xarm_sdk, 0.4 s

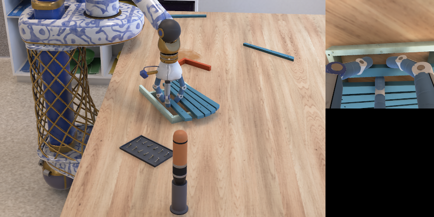R 376 -538 38, 0 0 -100, 4 100 0, 31, tips 0 -22 146, 19 10 146, -23 14 147. Base. Camera 483 -2168 903, -7 87 -48, 100 8 0
arm.set_servo_cartesian([376.2, -538.4, 37.6, -180.0, -0.1, 177.5])
arm.set_gripper_position(188)
arm.move_thumb(0.0, -22.3, 146.3)
arm.move_index(19.1, 10.4, 145.5)
arm.move_middle(-23.2, 13.8, 147.1)
base.move(0.0, 0.0, 0.0)

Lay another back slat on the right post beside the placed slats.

arm.set_servo_cartesian([375.7, -538.5, 40.3, -180.8, 1.8, 177.5])
arm.set_gripper_position(200)
arm.move_thumb(0.0, -22.9, 146.3)
arm.move_index(20.3, 10.6, 145.5)
arm.move_middle(-24.3, 14.7, 147.2)
